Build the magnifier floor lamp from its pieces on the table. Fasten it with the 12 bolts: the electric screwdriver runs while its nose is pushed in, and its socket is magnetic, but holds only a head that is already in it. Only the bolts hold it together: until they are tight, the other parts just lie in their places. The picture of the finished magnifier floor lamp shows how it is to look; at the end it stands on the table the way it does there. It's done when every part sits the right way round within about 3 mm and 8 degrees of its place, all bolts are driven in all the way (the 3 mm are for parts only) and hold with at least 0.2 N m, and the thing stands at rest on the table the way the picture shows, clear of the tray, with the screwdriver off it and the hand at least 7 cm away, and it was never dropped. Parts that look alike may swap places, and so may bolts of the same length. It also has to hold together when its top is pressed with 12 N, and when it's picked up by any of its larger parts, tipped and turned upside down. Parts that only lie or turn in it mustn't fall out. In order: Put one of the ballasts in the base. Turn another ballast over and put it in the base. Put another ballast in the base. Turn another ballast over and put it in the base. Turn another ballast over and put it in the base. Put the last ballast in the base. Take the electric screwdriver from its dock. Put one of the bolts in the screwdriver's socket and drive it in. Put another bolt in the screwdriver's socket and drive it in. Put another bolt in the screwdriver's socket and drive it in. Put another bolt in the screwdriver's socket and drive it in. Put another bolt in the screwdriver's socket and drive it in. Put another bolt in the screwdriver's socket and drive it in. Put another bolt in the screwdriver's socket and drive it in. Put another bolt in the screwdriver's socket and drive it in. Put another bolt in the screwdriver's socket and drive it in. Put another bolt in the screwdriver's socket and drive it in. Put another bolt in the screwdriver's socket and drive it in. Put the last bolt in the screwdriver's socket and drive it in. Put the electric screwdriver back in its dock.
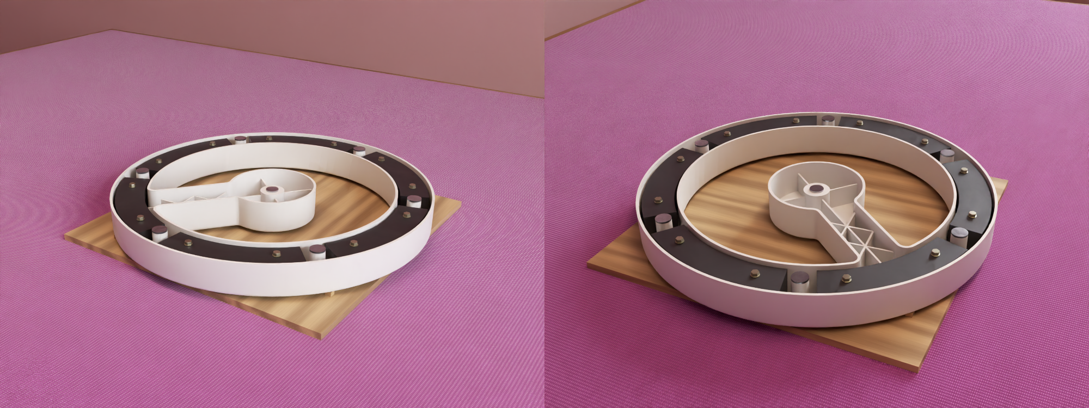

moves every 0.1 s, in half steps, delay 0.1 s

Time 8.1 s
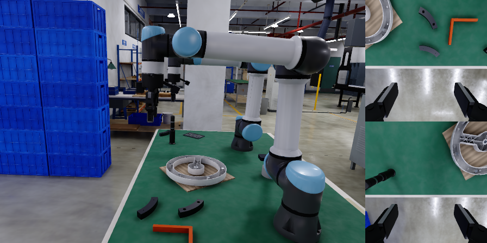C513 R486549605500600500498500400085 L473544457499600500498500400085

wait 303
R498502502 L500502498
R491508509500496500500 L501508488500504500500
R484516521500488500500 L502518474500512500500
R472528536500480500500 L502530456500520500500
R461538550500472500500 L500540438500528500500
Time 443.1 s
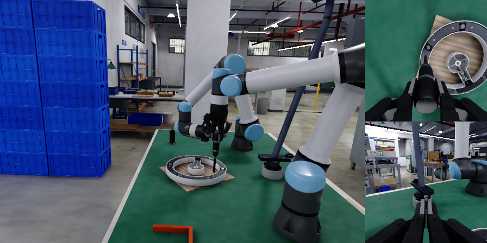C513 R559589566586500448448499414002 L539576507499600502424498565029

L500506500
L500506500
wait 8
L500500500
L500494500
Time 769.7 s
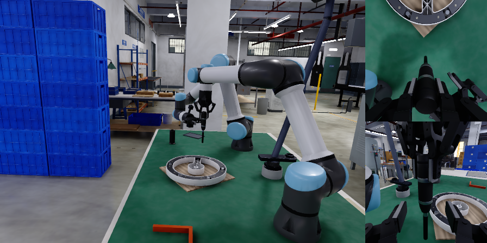C513 R528583609549500413413500451062 L533571600499600501402499519029

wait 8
R500500498
R503500494
R507500489
R512502479498502498500
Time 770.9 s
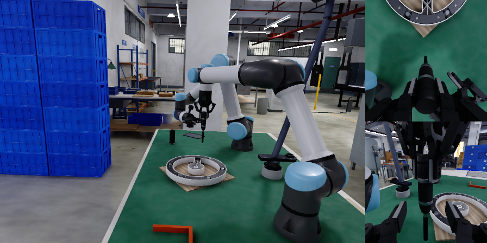C513 R529583608549500413413500451062 L533571600499600501402499519029

R517502471
R517500471
R516500475
R512500479500500500500
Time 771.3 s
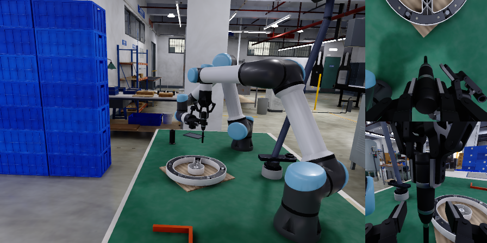C513 R532583602548498412412500452062 L533571600499600501402499519029

R510500481
R507500487
R505500494500500500460
R500500498500500500460
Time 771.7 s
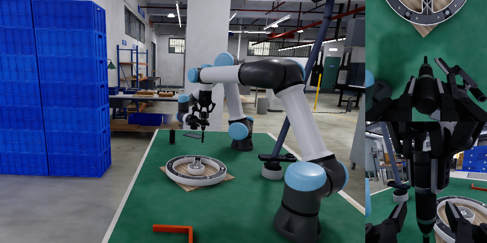C513 R534583599548498412412501452059 L533571600499600501402499519029

R500498500500500500460
R500498500500500500469
hold
hold
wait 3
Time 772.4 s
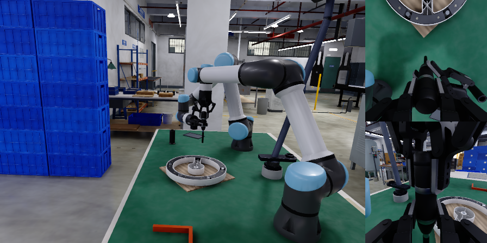C513 R534583599548498412412500452029 L533571600499600501402499519029

hold
hold
hold
hold
hold
hold
hold
hold
hold
hold
hold
hold
hold
hold
hold
hold
hold
hold
R500500500
L500500500500500500500
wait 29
L500500500500500500523
hold
hold
hold
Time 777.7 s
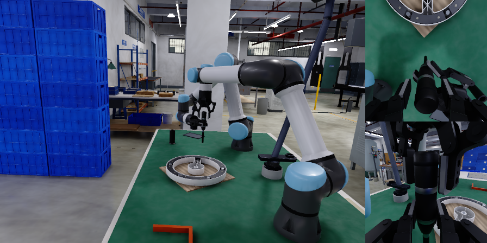C513 R534583599548498412412501452029 L533571600500600501402499519052

hold
L500498500
L500492500
L500478500
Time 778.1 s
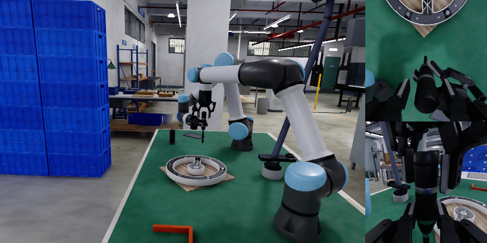C513 R534583599548498412412501452029 L533570600500600501402499519052

R500500502 L500466502
R497500506 L500454502
R495500510 L500454502
R495500512 L500460502
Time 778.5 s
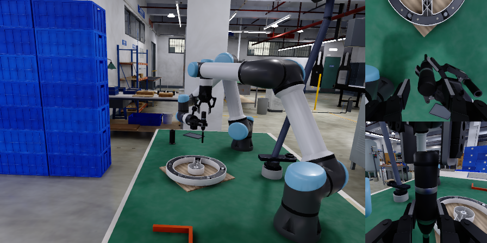C513 R533583600548498412412500452029 L533561600499600502402499519052

R495500510 L500474500
R497498506 L500486500
hold
R500500502
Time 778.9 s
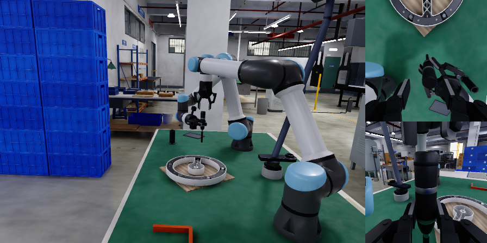C513 R533583602548498412412500452029 L533558600499600501402499519052

hold
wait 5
L500498500
R493496505500502500500 L500494500
R485494515500504500500 L500490500
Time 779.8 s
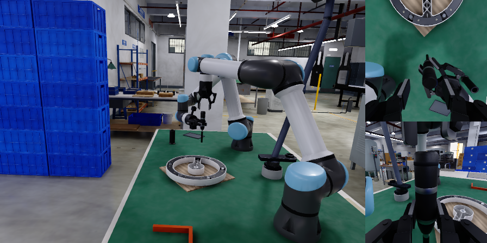C513 R532583602548498412412501452029 L533557600500600501402499519052

R467492531500510500500 L500486498
R451488548500516500500 L500484498
R440484563500518500500 L500488498
R433482572500522500500 L500494498
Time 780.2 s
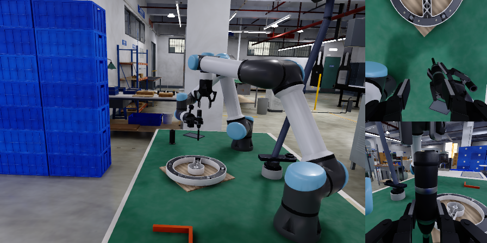C513 R524581610540499408408501460029 L533554600499600501402499519052

R428482579500524500500
R426480583500524500500 L500498500
R428478581500522500500
R426478581498524500500
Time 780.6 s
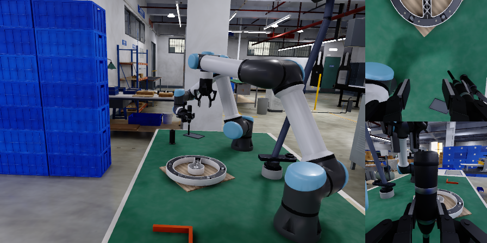C513 R509577627525500403403501475029 L533554600499600501402499519052

R426478577498524500500
R429480573498524500500
R431486568500522502500
R436494560500520502500
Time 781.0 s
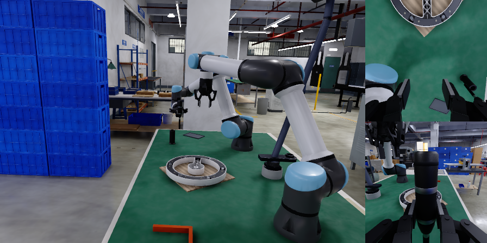C513 R495573642510501400400501490029 L533554600499600501402499519052

R451506546498514500500
R471516531498510500500
R487516515
R496510504
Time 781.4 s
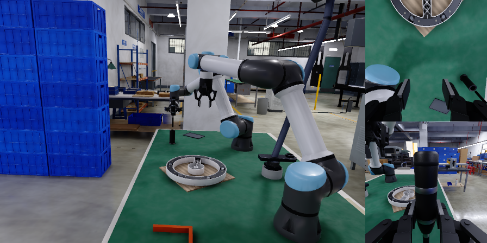C513 R484574653499500400400500501029 L533554600499600501402499519052

hold
hold
hold
hold
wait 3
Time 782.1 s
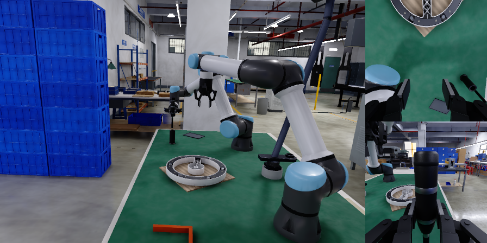C513 R484575653498500400400500502029 L533554600500600501402499519052

hold
hold
R500500500
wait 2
R500502500
R502504500
R502510500
R504516500
R502526500
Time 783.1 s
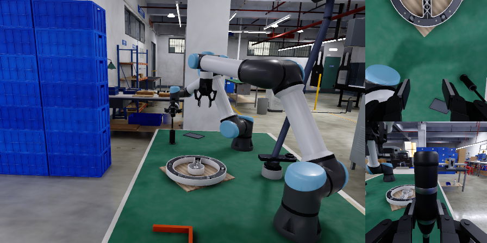C513 R484577653498500400400500502029 L533554600500600501402499519052

R502538500
R500546500
R500548500
R500548500
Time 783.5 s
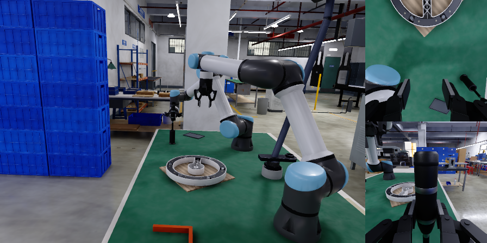C513 R484585653498500400400500502029 L533554600499600501402499519052

R500548500
R500544500
R500536500
R500528500
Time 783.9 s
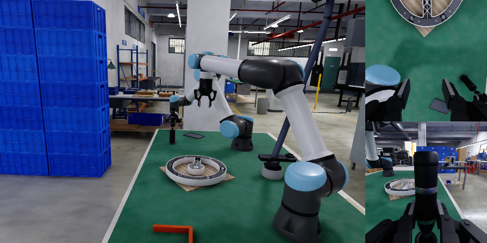C513 R485595653499500400400500501029 L533554600499600501402499519052

R500520500
R500516500
R500514500
R500510500
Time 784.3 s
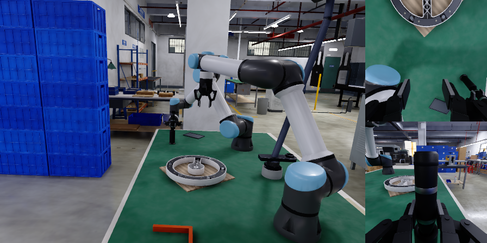C513 R484600653498500400400500502029 L533554600499600501402499519052

R500506500
R500504500
hold
hold
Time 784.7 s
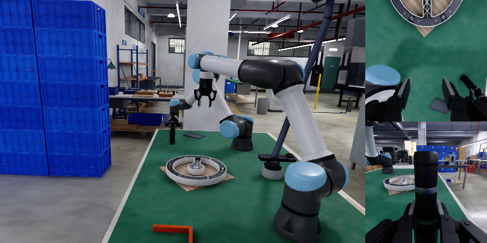C513 R484602653498500400400500502029 L533554600500600501402499519052

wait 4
R500502502502500500527
hold
hold
hold
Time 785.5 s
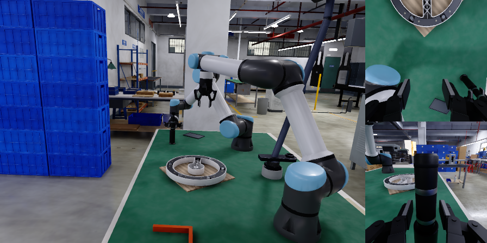C513 R484602653498501400400500502057 L533554600500600501402499519052

hold
R502498500
R501498508
R502500520
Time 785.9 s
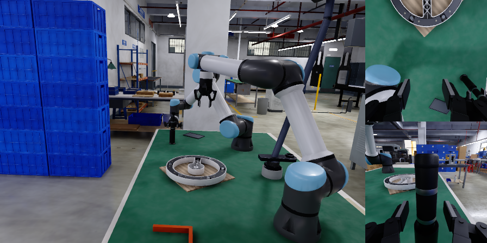C513 R485602654498501400400500502056 L533554600500600501402499519052

R501500536
R499500550
R499502556
R501502550
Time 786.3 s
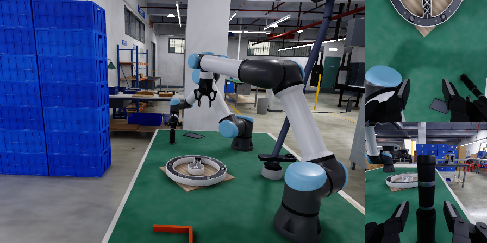C513 R485602664498501400400500502056 L533554600500600501402499519052

R503502536
R502500520
R499500510
hold
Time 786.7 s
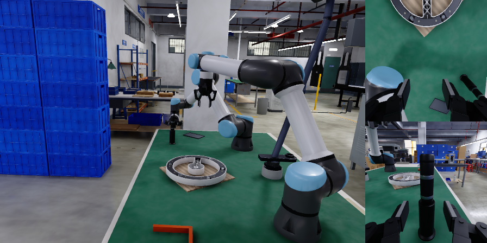C513 R485602670498501400400500502056 L533554600500600501402499519052

hold
hold
hold
hold
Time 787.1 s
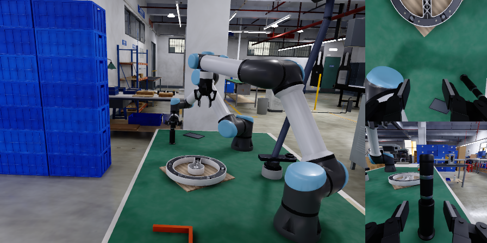C513 R485602670498501400400500502056 L533554600500600501402499519052

hold
hold
hold
hold
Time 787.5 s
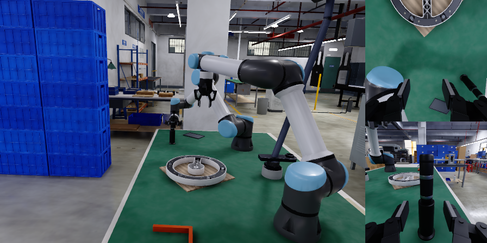C513 R485602670498501400400500502056 L533554600500600501402499519052

done
